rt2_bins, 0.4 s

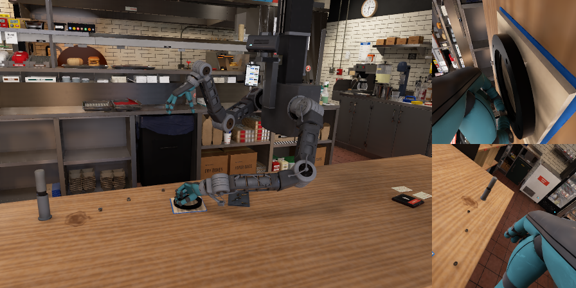R 597 14 373, 0 0 -100, 100 -1 0, 96, tips 15 -12 123, 21 106 124, 4 106 125, -13 107 122. L 693 244 23, 88 -2 -48, 3 100 0, 3, tips 17 -35 106, 18 -60 107, 6 -45 63, -10 -43 56. Base. Camera 1023 1426 623, -38 -88 -27, -92 39 3

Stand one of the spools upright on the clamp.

0 128 128 128 128 128 128 0 128 128 128 128 128 128 128 128 128 128 128 128 128 128 130 128 128 128 255 128 128 128 128 128 128 128 128 128 128 128 128 128 128 128
